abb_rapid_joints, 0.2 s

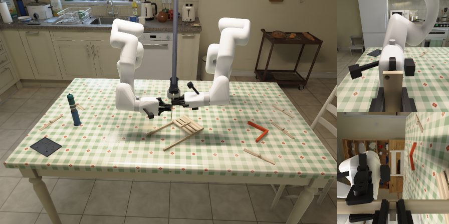R joints 52 19 -45 139 102 94 -61, 440 -32 187, 0 100 -7, 1 -7 -100, 12. L joints 7 6 5 139 96 77 -145, 439 17 229, 0 -99 -11, -100 0 -1, 18. Camera 1507 12 891, -82 -3 -57, -4 100 1
T_ROB_R: MoveAbsJ [52.5,19.3,-44.9,138.6,102.4,93.9,-61.0], vmax, fine, tool0;
T_ROB_R: g_MoveTo 11.7;
T_ROB_L: MoveAbsJ [7.0,6.1,5.5,138.7,96.2,76.9,-145.1], vmax, fine, tool0;
T_ROB_L: g_MoveTo 18.1;

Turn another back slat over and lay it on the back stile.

T_ROB_R: MoveAbsJ [52.6,19.2,-44.9,138.6,102.5,93.7,-61.0], vmax, fine, tool0;
T_ROB_R: g_MoveTo 0.0;
T_ROB_L: g_MoveTo 0.1;
